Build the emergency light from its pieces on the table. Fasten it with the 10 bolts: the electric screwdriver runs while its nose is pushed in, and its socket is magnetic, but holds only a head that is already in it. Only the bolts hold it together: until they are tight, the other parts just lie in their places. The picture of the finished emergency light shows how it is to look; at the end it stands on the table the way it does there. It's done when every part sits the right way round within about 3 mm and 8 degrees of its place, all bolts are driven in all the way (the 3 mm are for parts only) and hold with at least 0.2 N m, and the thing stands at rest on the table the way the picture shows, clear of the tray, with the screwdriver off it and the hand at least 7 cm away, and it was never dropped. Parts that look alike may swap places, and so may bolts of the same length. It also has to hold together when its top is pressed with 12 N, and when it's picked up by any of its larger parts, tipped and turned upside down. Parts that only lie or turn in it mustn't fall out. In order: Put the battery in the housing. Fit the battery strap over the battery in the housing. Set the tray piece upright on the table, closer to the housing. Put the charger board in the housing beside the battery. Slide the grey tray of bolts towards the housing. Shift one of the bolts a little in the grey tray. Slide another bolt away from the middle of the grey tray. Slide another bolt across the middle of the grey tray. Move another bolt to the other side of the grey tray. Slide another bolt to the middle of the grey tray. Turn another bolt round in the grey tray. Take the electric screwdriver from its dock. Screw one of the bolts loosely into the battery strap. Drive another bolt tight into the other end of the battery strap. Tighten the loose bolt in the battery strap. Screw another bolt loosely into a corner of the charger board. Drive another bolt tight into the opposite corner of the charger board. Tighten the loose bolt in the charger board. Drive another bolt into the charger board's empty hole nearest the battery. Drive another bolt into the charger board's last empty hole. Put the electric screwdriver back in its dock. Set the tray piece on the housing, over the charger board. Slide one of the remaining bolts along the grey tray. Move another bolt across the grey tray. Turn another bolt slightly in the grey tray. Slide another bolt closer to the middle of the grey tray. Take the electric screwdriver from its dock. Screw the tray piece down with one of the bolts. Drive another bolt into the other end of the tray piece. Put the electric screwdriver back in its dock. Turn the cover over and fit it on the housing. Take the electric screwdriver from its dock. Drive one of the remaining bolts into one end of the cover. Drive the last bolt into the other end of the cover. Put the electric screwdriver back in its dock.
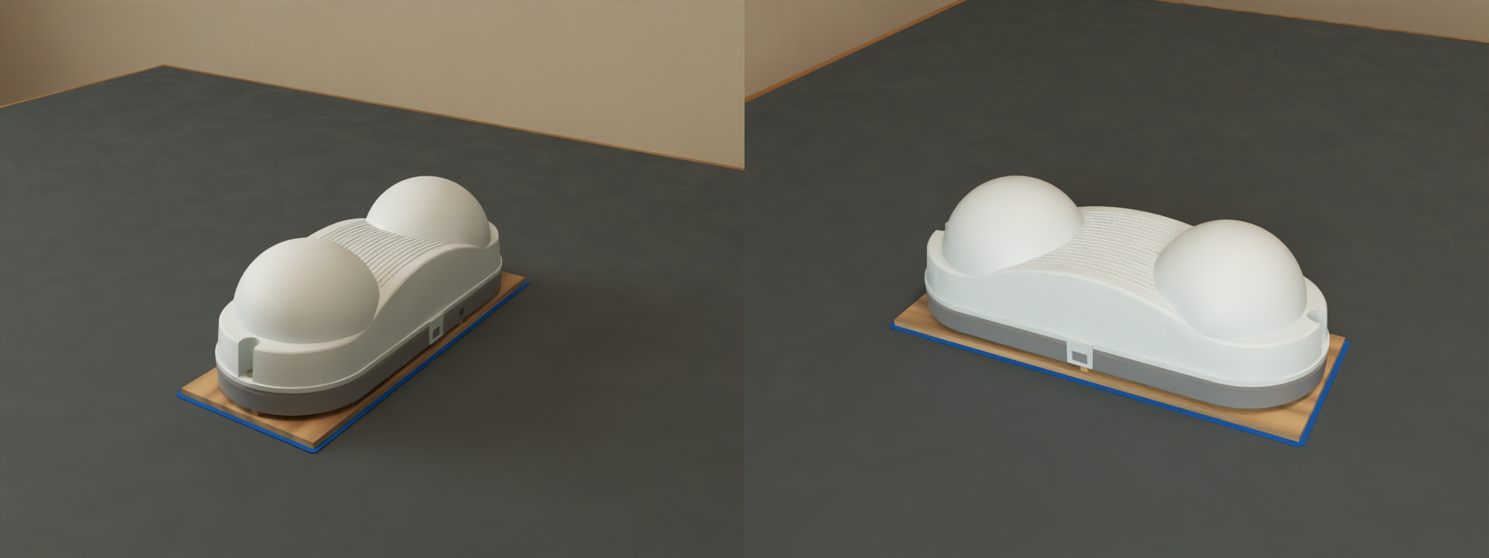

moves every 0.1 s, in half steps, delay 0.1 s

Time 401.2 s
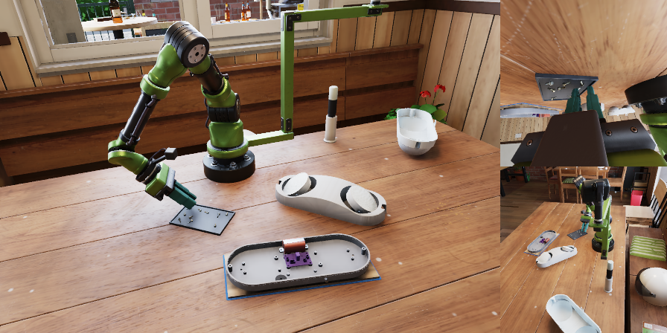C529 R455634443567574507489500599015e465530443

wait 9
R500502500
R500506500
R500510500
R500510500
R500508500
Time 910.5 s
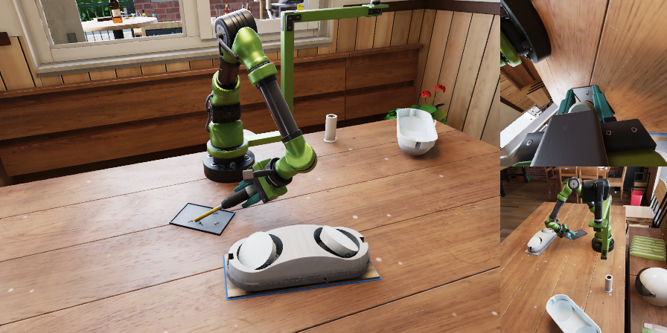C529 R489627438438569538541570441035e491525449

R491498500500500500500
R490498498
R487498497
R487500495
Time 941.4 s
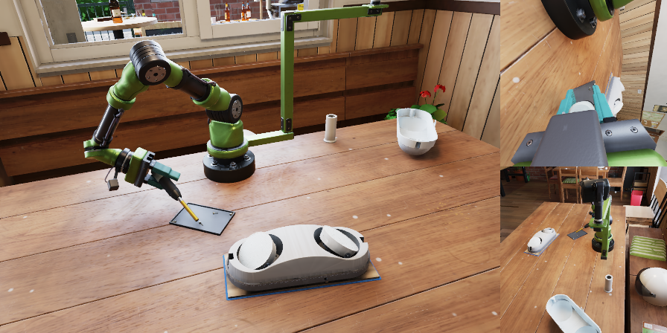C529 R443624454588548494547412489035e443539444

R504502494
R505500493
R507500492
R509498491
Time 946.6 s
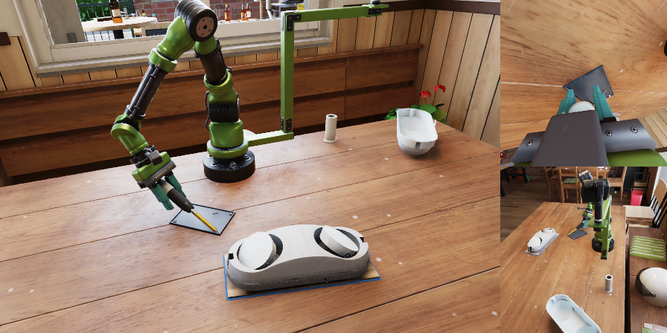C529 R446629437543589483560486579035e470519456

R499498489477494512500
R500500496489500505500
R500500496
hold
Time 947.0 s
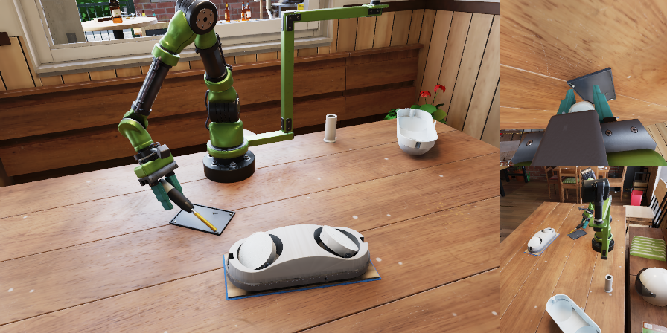C529 R445629436538589474556501583035e469516461

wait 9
R500496496
R499492498
R496482509
R489474523
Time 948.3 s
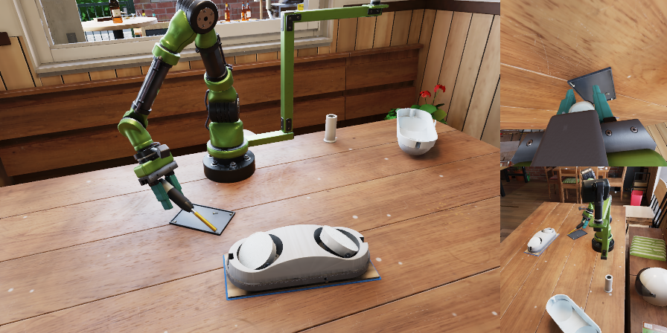C529 R445628435538589474556501583035e470516462

R486478531
R488488530
R492496520
R497498508
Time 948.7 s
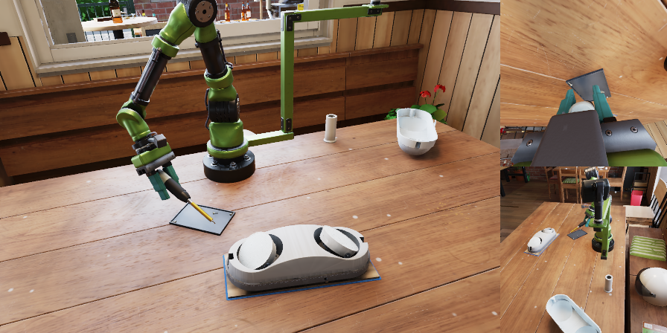C529 R443624440537589472557501582035e469513468

hold
hold
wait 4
R500498500499500498500
hold
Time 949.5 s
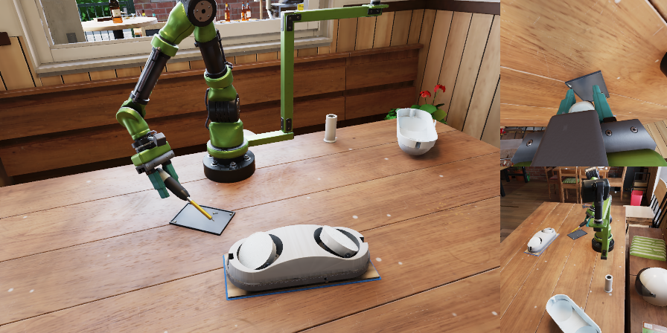C529 R442624442538589473557501582035e469513468

hold
hold
hold
hold
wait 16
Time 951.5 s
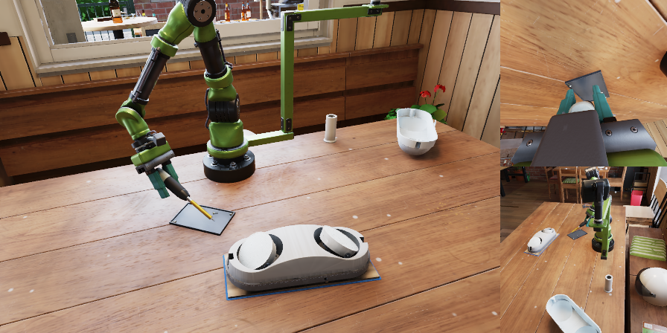C529 R442624442538588472557501582035e469513468

hold
hold
hold
hold
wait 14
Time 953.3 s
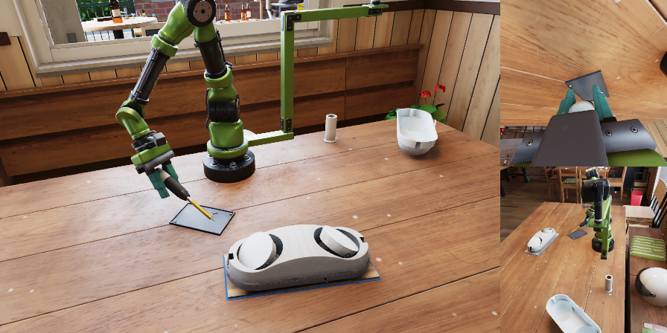C529 R442624442538588472557501582035e469513468

hold
hold
hold
hold
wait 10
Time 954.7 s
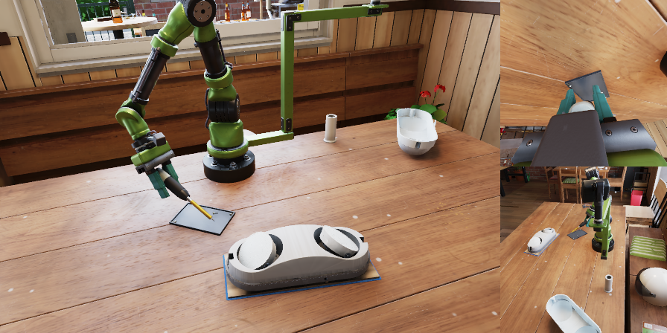C529 R442624442538588472557501582035e469513468

hold
hold
hold
hold
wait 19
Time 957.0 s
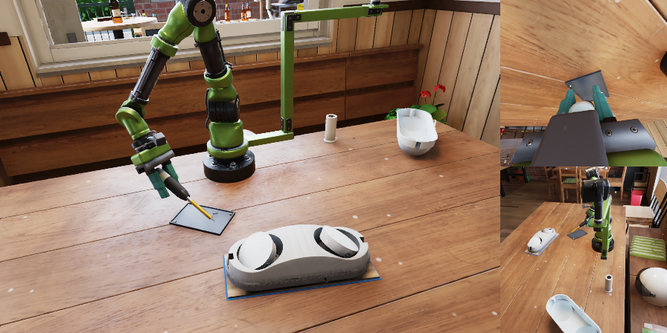C529 R442624442538588472557501582035e469513468

hold
hold
hold
hold
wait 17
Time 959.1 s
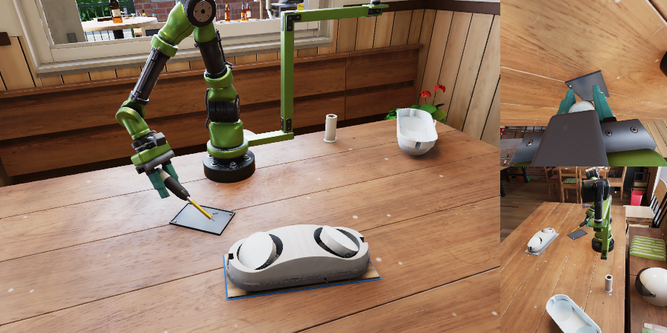C529 R442624442538588472557501582035e469513468

hold
hold
hold
hold
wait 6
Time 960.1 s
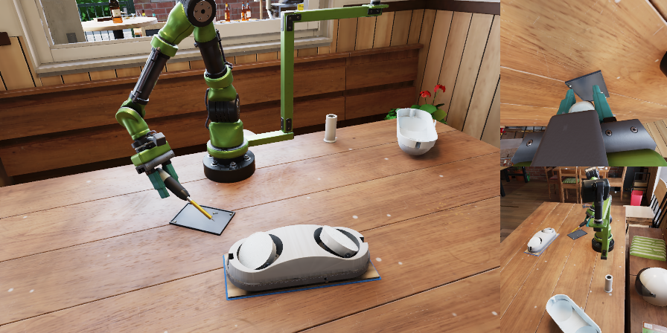C529 R442624442538588472557501582035e469513468

hold
hold
hold
hold
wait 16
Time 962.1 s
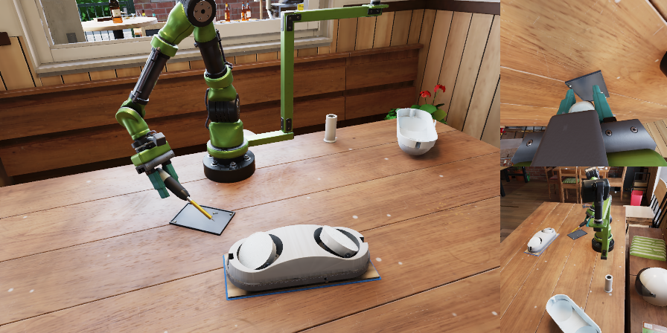C529 R442624442538588472557501582035e469513468

hold
hold
hold
hold
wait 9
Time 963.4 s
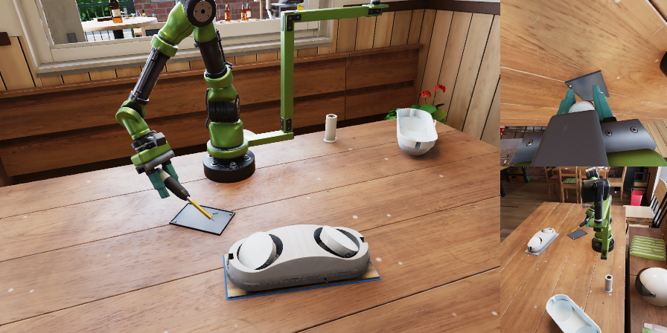C529 R442624442538588472557501582035e469513468

hold
hold
hold
hold
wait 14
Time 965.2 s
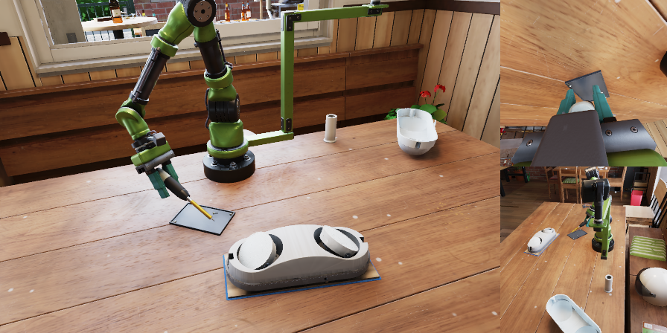C529 R442624442538588472557501582035e469513468

hold
hold
hold
hold
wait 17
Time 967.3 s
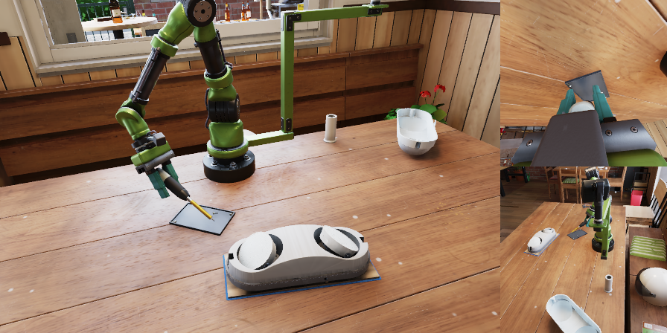C529 R442624442538588472557501582035e469513468

hold
hold
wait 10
R500492496498498501500
R499470485496488506500
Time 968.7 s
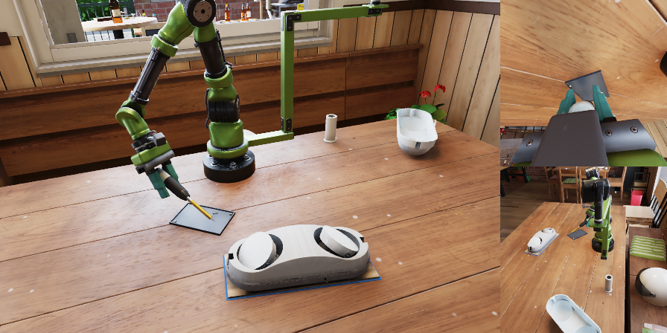C529 R442624442538588472557501582035e469513468

R499452471496478511500
R502450459495470516500
R505456451492464520500
R507462447491460518500
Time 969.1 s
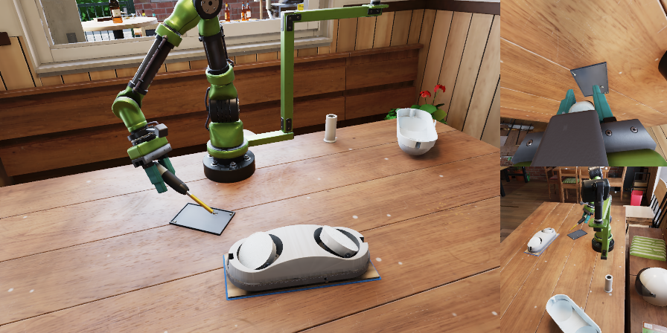C529 R442616436534591476544508590035e472510477

R508466445491458518500
R513468445490458516500
R518468442492458515500
R521470443492458515500
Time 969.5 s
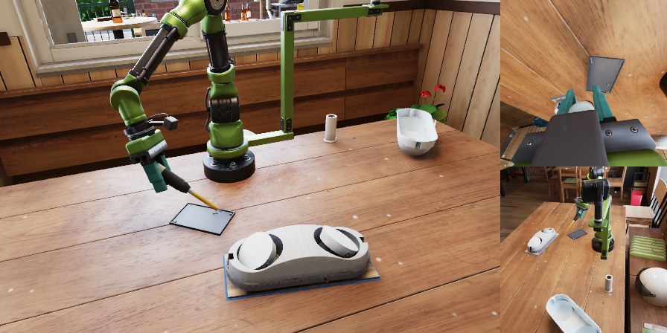C529 R444609426529593479516517597035e475509479

R524472441491458513500
R527474442492458511500
R531474445492458511500
R535474445489458510500
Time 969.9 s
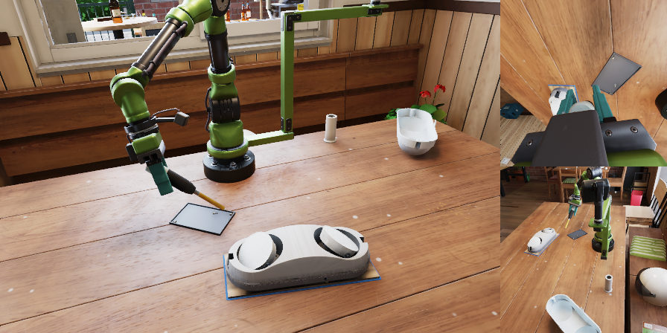C529 R450602411524595483477523595035e477510476

R540476445489456510500
R541478448491456509500
R540480451490458507500
R544480454487458506500
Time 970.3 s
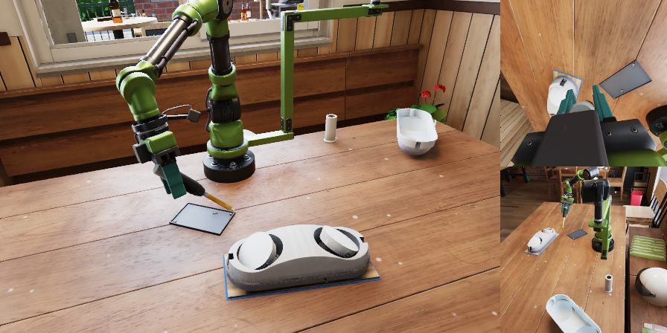C529 R458597400522596484445526580035e479511472

R548480458487456506500
R549478460487456506500
R548478463487458504500
R548480467487458504500
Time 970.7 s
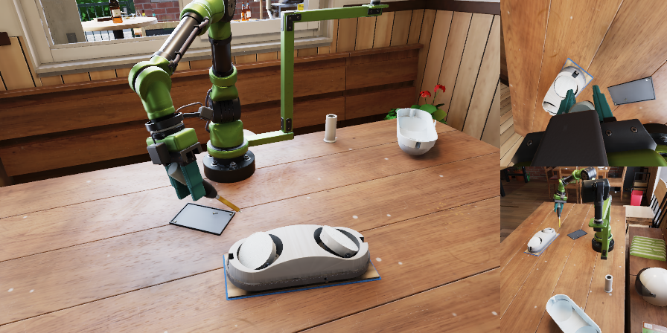C529 R469593390523596482421529554035e481512469

R550480471485458505500
R553476476484458504500
R554476478483458502500
R552478483481458503500
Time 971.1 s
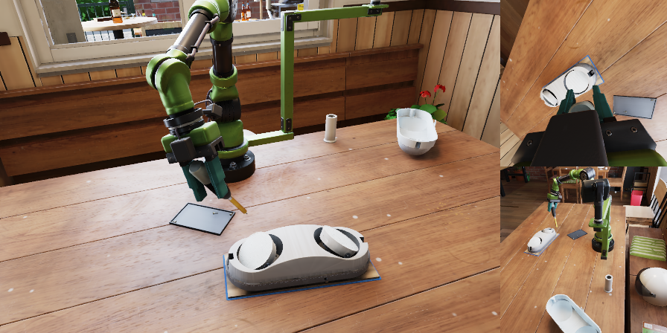C529 R479589384525595480408530527035e482513468

R552478488481458503500
R551476490481460503500
R548478494479460502500
R547480499477460503500
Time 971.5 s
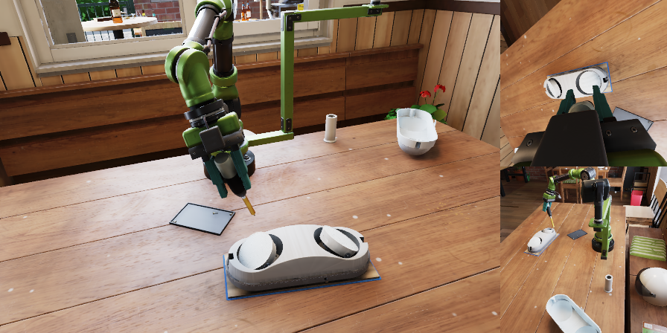C529 R492584380531592475405528488035e483512470

R544482503477462503500
R544482507477462503500
R541484511474464502500
R540488514474464502500
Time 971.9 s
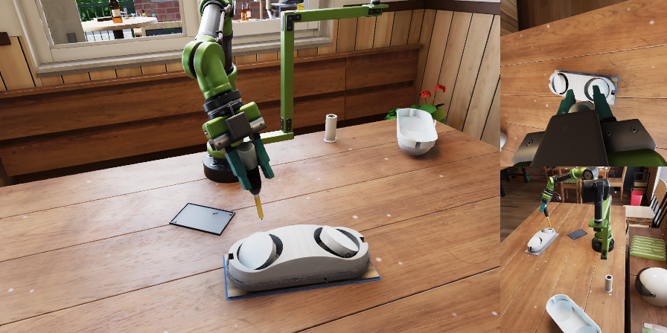C529 R502580381537587468413521455035e482511474

R538496514474466502500
R533510513475470504500
R525522510479476504500
R514530506489486501500
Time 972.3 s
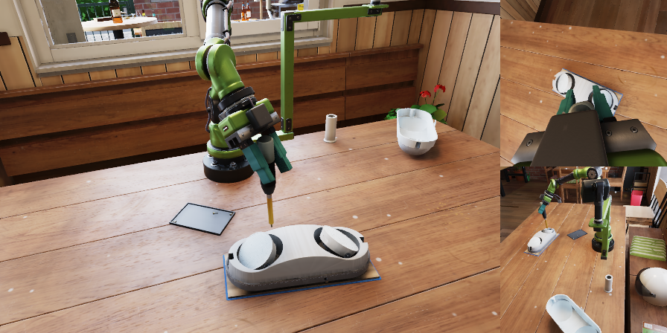C529 R510580383545580461428508431035e481509480

R504528503
R500516500
hold
hold
